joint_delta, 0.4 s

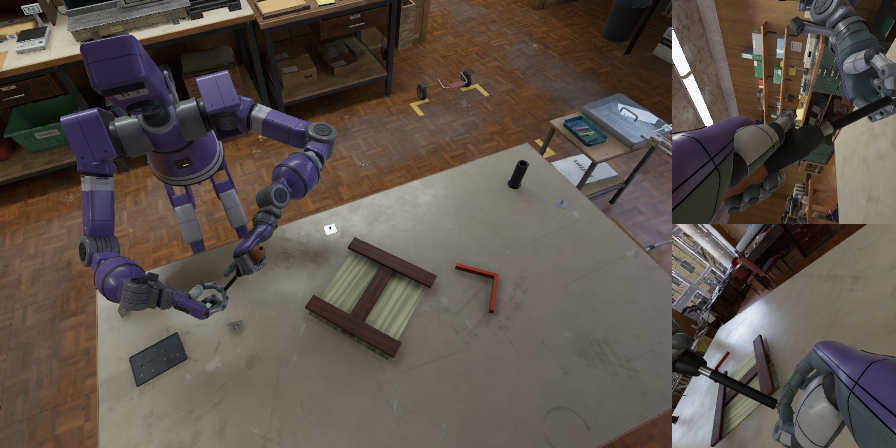R joints 70 23 -33 86 84 -61 51, 566 30 166, -34 90 -27, 90 23 -37, 0, tips 17 40 106, 20 52 108, 6 44 65, -10 42 57. L joints 98 55 -66 110 41 -27 -6, 644 123 275, 81 -4 -58, -26 87 -43, 0, tips 65 -96 78, 22 -32 76, 6 -28 69, -11 -28 65. Torso joints 381. Base. Camera 1177 169 1119, -58 19 -79, 37 93 -5

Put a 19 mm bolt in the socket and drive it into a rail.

R462521494590392567587500t501503499i500497498m500500500r500500500 L502477524526459362571500t500501501i500500495m499498493r499498494 B500500500
